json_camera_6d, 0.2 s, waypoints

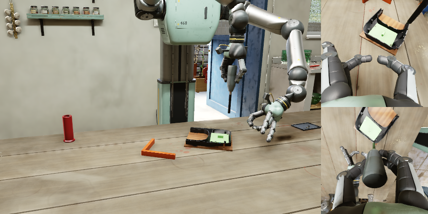R 305 -119 1147, -2 96 27, -48 -24 85, 27, tips 0 -23 144, 23 18 146, 0 22 146, -23 78 145. L 379 85 1145, -80 60 2, -22 -32 92, 10, tips 0 15 129, 23 -96 135, 0 -13 130, -23 -98 133. Base. Camera 1211, 0 -97 -26
{"right": {"position": [0.305, -0.119, 1.147], "rotation": [-0.880, 0.111, -0.462, -0.475, -0.243, 0.846], "gripper": 0.027, "thumb": [0.000, -0.023, 0.144], "index": [0.023, 0.018, 0.146], "middle": [0.000, 0.022, 0.146], "ring": [-0.023, 0.078, 0.145]}, "left": {"position": [0.379, 0.085, 1.145], "rotation": [-0.562, -0.727, -0.395, -0.225, -0.325, 0.919], "gripper": 0.010, "thumb": [0.000, 0.015, 0.129], "index": [0.023, -0.096, 0.135], "middle": [0.000, -0.013, 0.130], "ring": [-0.023, -0.098, 0.133]}, "base": [0.000, 0.000, 0.000]}

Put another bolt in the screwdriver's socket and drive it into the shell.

{"right": {"position": [0.306, -0.138, 1.140], "rotation": [-0.892, 0.104, -0.440, -0.452, -0.248, 0.857], "gripper": 0.011, "thumb": [0.000, 0.005, 0.131], "index": [0.023, -0.006, 0.135], "middle": [0.000, -0.003, 0.135], "ring": [-0.023, 0.078, 0.145]}, "left": {"position": [0.417, 0.080, 1.166], "rotation": [-0.596, -0.622, -0.508, -0.325, -0.391, 0.861], "gripper": 0.009, "thumb": [0.000, 0.015, 0.129], "index": [0.023, -0.100, 0.131], "middle": [0.000, -0.013, 0.130], "ring": [-0.023, -0.097, 0.134]}, "base": [0.000, 0.000, 0.000]}
